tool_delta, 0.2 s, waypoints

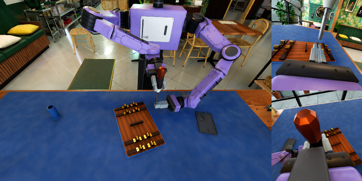R 127 403 463, 15 49 -86, -99 -1 -17, 35. L 133 547 475, -99 0 -17, -17 0 99, 3. Base. Camera 634, 1 68 74, 100 -2 0

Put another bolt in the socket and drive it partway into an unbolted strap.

R500500500502500499491 L506500500500500500503 B500500500
